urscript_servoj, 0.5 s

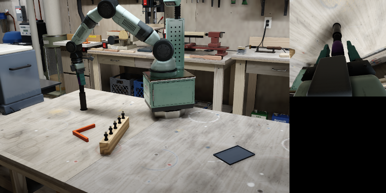R joints 102 45 -17 94 12 48 -48, -216 -491 181, -3 10 -99, -97 -26 0, 58. Camera 1541 -449 627, -93 19 -31, 21 98 -3
servoj([1.7754, 0.7893, -0.3024, 1.6351, 0.2018, 0.8323, -0.8318])
rq_move(99)

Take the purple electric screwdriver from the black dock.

servoj([1.7771, 0.8041, -0.2984, 1.6334, 0.2056, 0.8182, -0.8322])
